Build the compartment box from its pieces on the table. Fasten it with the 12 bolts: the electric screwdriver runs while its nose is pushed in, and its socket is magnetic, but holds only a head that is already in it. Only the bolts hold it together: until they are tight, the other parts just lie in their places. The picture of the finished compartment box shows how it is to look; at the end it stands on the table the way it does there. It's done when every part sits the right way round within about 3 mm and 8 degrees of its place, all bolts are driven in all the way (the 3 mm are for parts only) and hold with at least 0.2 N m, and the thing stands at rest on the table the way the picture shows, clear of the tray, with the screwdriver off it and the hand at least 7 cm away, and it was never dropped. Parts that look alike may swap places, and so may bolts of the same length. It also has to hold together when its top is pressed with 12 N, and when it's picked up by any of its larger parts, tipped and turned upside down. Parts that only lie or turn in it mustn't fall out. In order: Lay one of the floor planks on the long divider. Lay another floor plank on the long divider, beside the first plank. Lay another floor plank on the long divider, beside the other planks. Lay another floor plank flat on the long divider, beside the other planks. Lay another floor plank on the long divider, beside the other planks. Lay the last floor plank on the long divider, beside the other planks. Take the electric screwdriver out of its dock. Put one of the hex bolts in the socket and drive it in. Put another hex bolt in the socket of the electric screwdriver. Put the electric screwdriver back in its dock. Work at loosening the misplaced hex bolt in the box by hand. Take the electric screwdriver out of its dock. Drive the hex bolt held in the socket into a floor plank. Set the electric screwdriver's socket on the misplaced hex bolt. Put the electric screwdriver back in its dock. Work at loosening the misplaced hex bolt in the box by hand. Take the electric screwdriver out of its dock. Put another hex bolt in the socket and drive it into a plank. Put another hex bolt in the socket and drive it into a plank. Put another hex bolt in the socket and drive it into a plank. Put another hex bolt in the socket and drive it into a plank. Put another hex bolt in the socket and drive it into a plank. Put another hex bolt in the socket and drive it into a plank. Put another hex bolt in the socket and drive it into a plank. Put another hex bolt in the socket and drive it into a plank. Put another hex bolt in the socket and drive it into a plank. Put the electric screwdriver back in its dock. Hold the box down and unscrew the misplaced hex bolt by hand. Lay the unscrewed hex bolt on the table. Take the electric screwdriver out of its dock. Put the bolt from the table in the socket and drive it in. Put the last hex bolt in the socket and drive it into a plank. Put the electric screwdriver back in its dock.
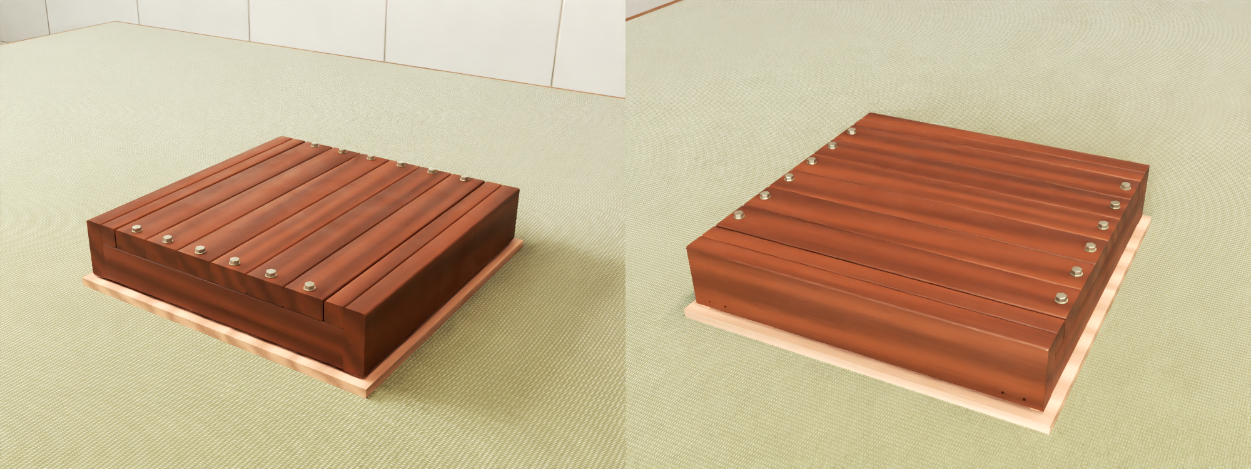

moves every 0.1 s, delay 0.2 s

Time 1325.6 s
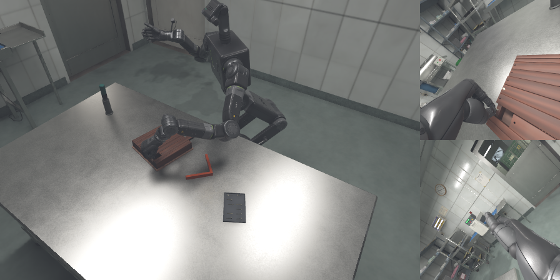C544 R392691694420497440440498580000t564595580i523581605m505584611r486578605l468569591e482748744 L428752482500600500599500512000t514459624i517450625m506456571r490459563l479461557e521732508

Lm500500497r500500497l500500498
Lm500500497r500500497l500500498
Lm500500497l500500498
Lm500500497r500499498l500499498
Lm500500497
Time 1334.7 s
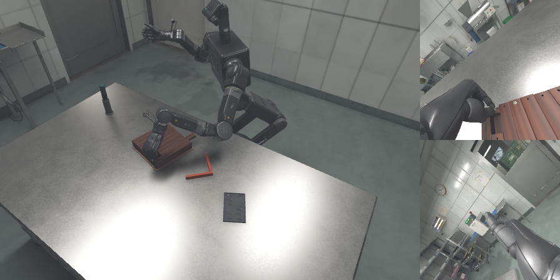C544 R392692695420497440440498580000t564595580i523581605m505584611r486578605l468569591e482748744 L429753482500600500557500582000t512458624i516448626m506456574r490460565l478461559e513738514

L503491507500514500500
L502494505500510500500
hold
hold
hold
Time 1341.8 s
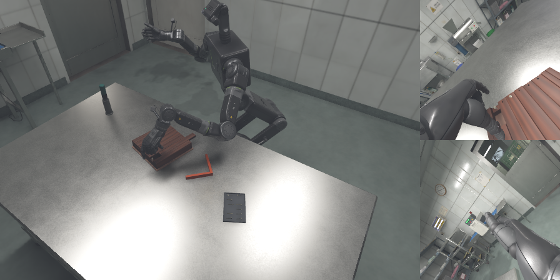C544 R392691695420497440440498580000t564595580i523581605m505584611r486578605l468569591e482748744 L430748486500600500575500567061t515506624i515404625m506456574r490460566l479461560e517736511

Lt500499497i501510485
Lt500495493i501510492
Lt501489485i501510498
Lt501489484i501505500
Lt501490489i501505500
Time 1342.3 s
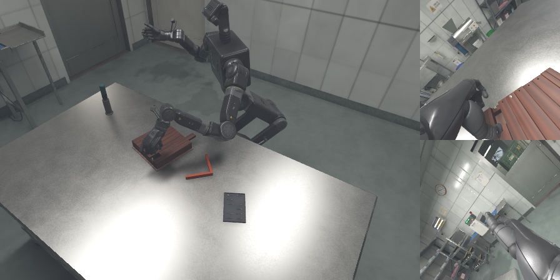C544 R392691695420497440440498580000t564595580i523581605m505584611r486578605l468569591e482748744 L430748486500600500575499567036t515492621i516426608m506456574r490460566l479461560e517736511

Lt501491496i501504500
Lt501490499i500503500
Lt500499499i500502499m500500499
Lt500499498i501504498m500500497r500500498l500500498
Lt500496498i501507497r500500497l500500497
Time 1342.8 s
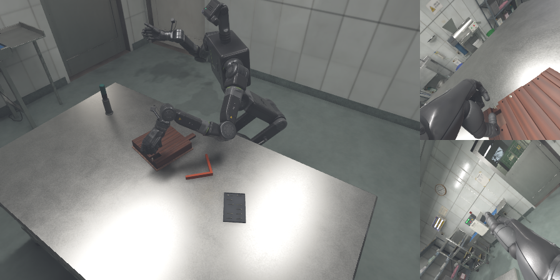C544 R392691695420497440440498580000t564595580i523581605m505584611r486578605l468569591e482748744 L430748486500600500575499567016t517476607i517433608m506456574r490460566l479461560e517736511

Lm500500497r500500497
Lt500495499i500503499m500500497r500500497l500500497
Lt501500502i499494503m500500502r500500502l500500502
Lm500500502r500500502l500501502
Lt500502501i499495502m500500502l500500503
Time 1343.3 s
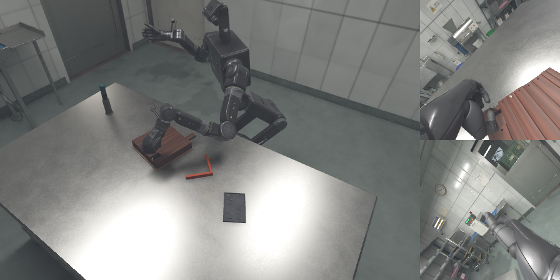C544 R392691695420497440440498580000t564595580i523581605m505584611r486578605l468569591e482748744 L430748486500600500575499567008t517471605i518440605m506456570r490460562l479461556e517736511

Lm500500503r500500502
Ll500500501
hold
hold
hold
hold
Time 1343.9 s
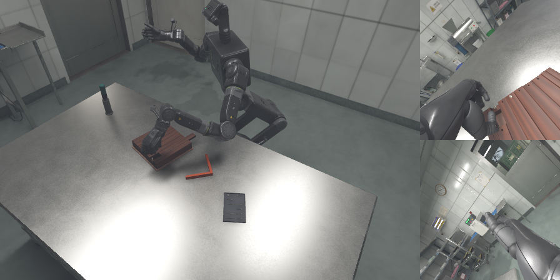C544 R392691695420497440440498580000t564595580i523581605m505584611r486578605l468569591e482748744 L430748486500600500575499567013t517473606i517433608m506457575r490460566l479461559e517736511

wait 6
L500500499500502501500t500496500i500505500
L500503498500506501500i501505500
L499507496500510500500t501496500i501505500
L499509494499513500500i501505500
L498510493499514500500t500498500
L499510494500513501500t500498500
L499508495500510501500t500497500
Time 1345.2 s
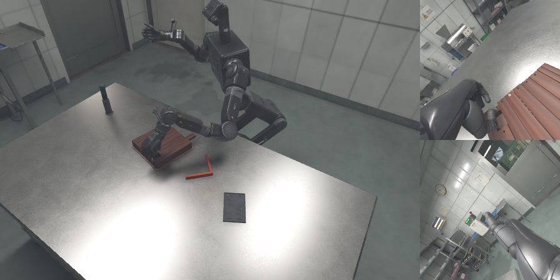C544 R392691695420497440440498580000t564595580i523581605m505584611r486578605l468569591e482748744 L429750484500600500582500557006t518468606i518439608m506457575r490460566l479461559e519736511

L500507497500506500500t500501499i500501499
L500506499500503500500t500498499i500504498m500500498r500500499l500500499
L500505500t501496498i501506497m500500497r500500497l501500497
Lt501494498i501506497m500500497
Lt499500501i499497501m500500502r500500501l500500501
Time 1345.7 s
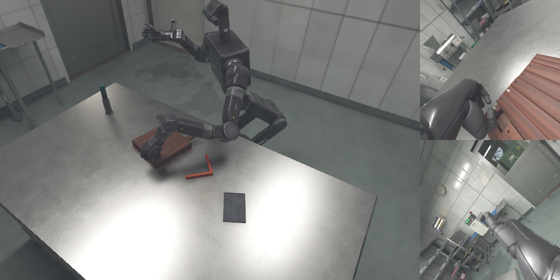C544 R392691694420497440440498580000t564595580i523581605m505584611r486578605l468569591e482748744 L428755482500600500590500544002t518466606i519442608m506456575r490460566l479461559e521736511

Lt499502502i499495503m500500502
hold
Lr500500501l500500501
Li500499500
hold
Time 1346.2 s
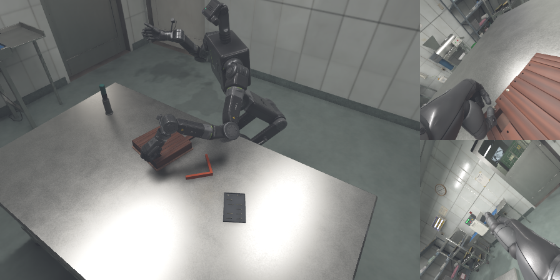C544 R392691694420497440440498580000t564595580i523581605m505584611r486578605l468569591e482748744 L428756482500600500590500543000t518464606i519443608m507457574r490460565l479461559e521737511

hold
L501500500
hold
L501500500
L501500501
L501501501
L500501500
L500501500
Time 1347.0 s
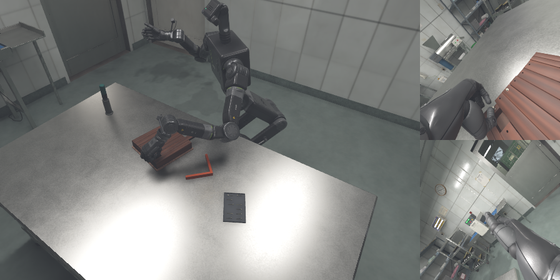C544 R392691694420497440440498580000t564595580i523581605m505584611r486578605l468569591e482748744 L428756482500600500590500543000t517465606i519442608m507457574r490460566l479461560e521737511

L501501500500500499500
L501501501
L501500500
hold
hold
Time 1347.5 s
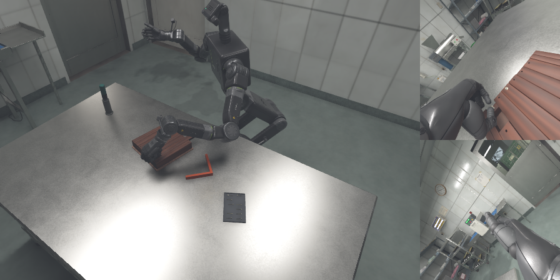C544 R392691694420497440440498580000t564595580i523581605m505584611r486578605l468569591e482748744 L429758482501600500590499543000t517465606i519442608m507457574r490460566l479461560e521737511

hold
hold
hold
hold
hold
L500498501
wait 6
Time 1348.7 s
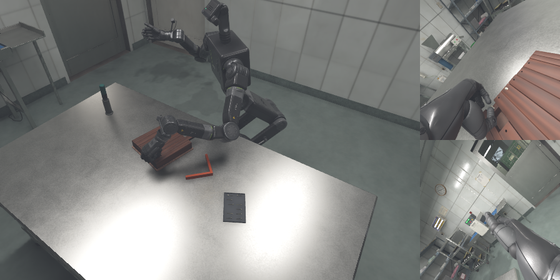C544 R392691694420497440440498580000t564595580i523581605m505584611r486578605l468569591e482748744 L429758482501600500590499543000t517465606i519442608m507457574r490460566l479461560e521737511

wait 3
Lt500495500i500505500
hold
Li501505500
Lt500500499i500501499
Lt501498498i501502498m500500499r500500499l500500499
Lm500500497r500500497l500500498
L500499501t501495498i501504498l501500497
Lm500500497r500500497
Lt501494497i501505498m500500497r500500497l501499497
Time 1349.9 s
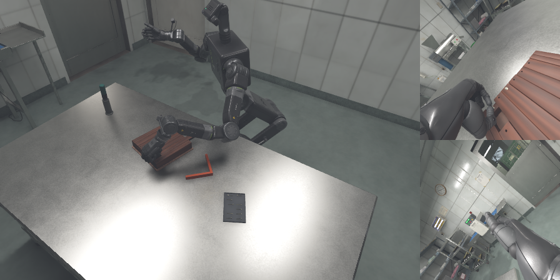C544 R392691694420497440440498580000t564595580i523581605m505584611r486578605l468569591e482748744 L429757482501600500590499543000t517462606i519446607m507457572r490460565l479461559e521737511

Lt501493496i501506497m500500497r500500497
Lt501492496m500500497r500500497l500500498
Li500507496m500500497r500500497l500500498
Lm500500497l500500498
Lm500500497r500499498l500499498
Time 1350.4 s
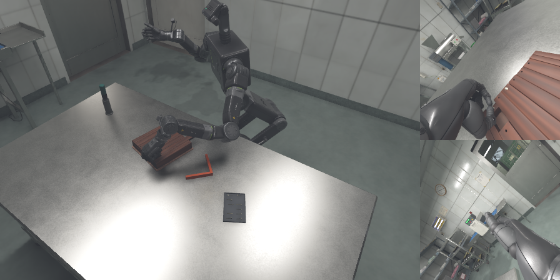C544 R392691694420497440440498580000t564595580i523581605m505584611r486578605l468569591e482748744 L429757482501600500590499543000t517462606i520447608m507456568r490460560l479460554e521737511

Lm500499498
Ll500499499
Lm500499499r499499499l500499499
hold
Lr500499499l500499499
Lr500498499
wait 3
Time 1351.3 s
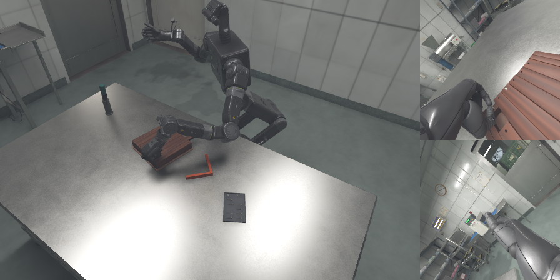C544 R392691695420497440440498580000t564595580i523581605m505584611r486578605l468569591e482748744 L429757482501600500590499543000t517462607i519446608m507455563r490458556l478458551e521737511

hold
hold
hold
hold
hold
hold
hold
Lt502492496
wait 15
L500499500500497500500
L500499500499494500500
L500499500499492500500
L500499501500492500500
L500499501500492500500
L500499500500492500500
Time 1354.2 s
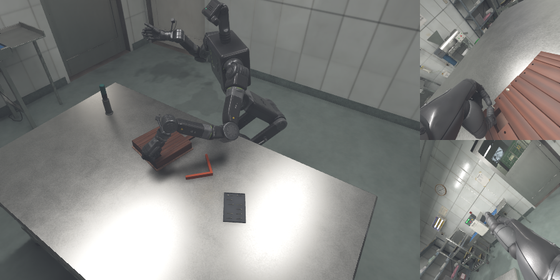C544 R392691695420497440440498580000t564595580i523581605m505584611r486578605l468569591e482748744 L429757482501600499586500551000t518462607i519447608m507455563r490457556l478458551e521738511

hold
L500499500500498500500
hold
hold
hold
hold
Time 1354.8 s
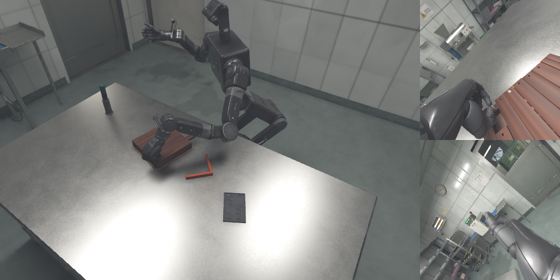C544 R392691695420497440440498580000t564595580i523581605m505584611r486578605l468569591e482748744 L429757482501600500581500558000t517462607i519447608m507455563r490457556l478458551e520738512

hold
hold
hold
L500499501500499500500
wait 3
L500500501500499500500
hold
hold
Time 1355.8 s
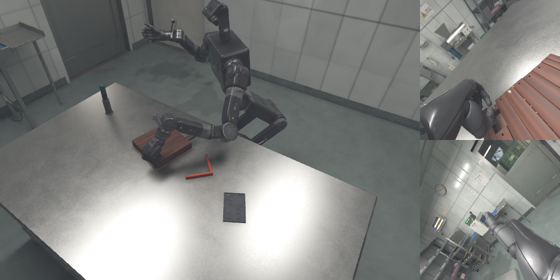C544 R392691694420497440440498580000t564595580i523581605m505584611r486578605l468569591e482748744 L429757482501600500581500559000t517462607i519447608m507455563r490457556l478458551e520738512

L500500501500499500500
hold
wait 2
L500499501500499500500
hold
hold
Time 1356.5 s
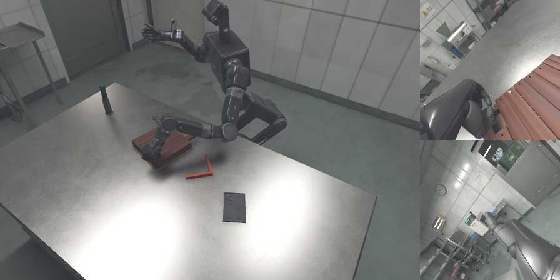C544 R392691694420497440440498580000t564595580i523581605m505584611r486578605l468569591e482748744 L429757482500600500580500560000t517462607i519447608m507455563r490457556l478458551e519739512

hold
hold
L500499501500499500500
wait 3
L500500500500499500500
hold
hold
